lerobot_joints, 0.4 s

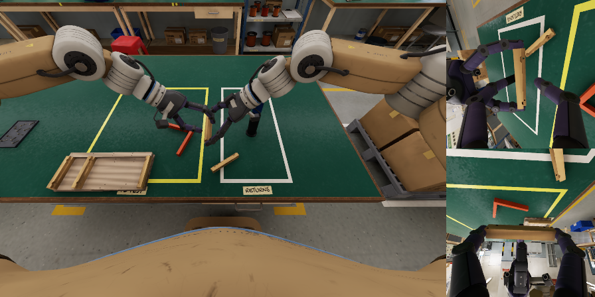R joints 92 19 -90 91 -47 12 -14, 422 43 148, 0 70 -71, -100 0 0, 113, tips 0 -65 147, 0 65 148. L joints 94 36 -91 100 -48 19 71, 420 60 155, -1 -70 -71, 0 71 -70, 47, tips 0 32 146, 0 -31 147. Torso joints 419. Base. Head 0 57. Camera 100 1 515, 54 0 -84, 0 -100 0
{"right_j1.pos": 92.0, "right_j2.pos": 19.2, "right_j3.pos": -89.7, "right_j4.pos": 91.2, "right_j5.pos": -46.8, "right_j6.pos": 11.7, "right_j7.pos": -13.7, "right_grip.pos": 90, "right_thumb_x.pos": 0.0, "right_thumb_y.pos": -65.2, "right_thumb_z.pos": 146.8, "right_index_x.pos": 0.0, "right_index_y.pos": 64.7, "right_index_z.pos": 147.6, "left_j1.pos": 93.9, "left_j2.pos": 36.5, "left_j3.pos": -90.5, "left_j4.pos": 99.9, "left_j5.pos": -48.4, "left_j6.pos": 19.2, "left_j7.pos": 70.6, "left_grip.pos": 37, "left_thumb_x.pos": 0.0, "left_thumb_y.pos": 32.0, "left_thumb_z.pos": 146.3, "left_index_x.pos": 0.0, "left_index_y.pos": -31.2, "left_index_z.pos": 146.9, "t1.pos": 419.5, "forward.pos": 0.0, "left.pos": 0.0, "turn_left.pos": 0.0, "pan.pos": 0.0, "tilt.pos": 57.1}

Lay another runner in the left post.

{"right_j1.pos": 92.0, "right_j2.pos": 19.2, "right_j3.pos": -89.7, "right_j4.pos": 91.2, "right_j5.pos": -46.8, "right_j6.pos": 11.7, "right_j7.pos": -13.7, "right_grip.pos": 78, "right_thumb_x.pos": 0.0, "right_thumb_y.pos": -47.7, "right_thumb_z.pos": 148.9, "right_index_x.pos": 0.0, "right_index_y.pos": 37.7, "right_index_z.pos": 150.5, "left_j1.pos": 92.9, "left_j2.pos": 35.4, "left_j3.pos": -90.7, "left_j4.pos": 99.4, "left_j5.pos": -47.8, "left_j6.pos": 18.0, "left_j7.pos": 70.4, "left_grip.pos": 37, "left_thumb_x.pos": 0.0, "left_thumb_y.pos": 32.2, "left_thumb_z.pos": 146.3, "left_index_x.pos": 0.0, "left_index_y.pos": -31.5, "left_index_z.pos": 147.0, "t1.pos": 419.5, "forward.pos": 0.0, "left.pos": -0.2, "turn_left.pos": 0.0, "pan.pos": 0.0, "tilt.pos": 57.1}
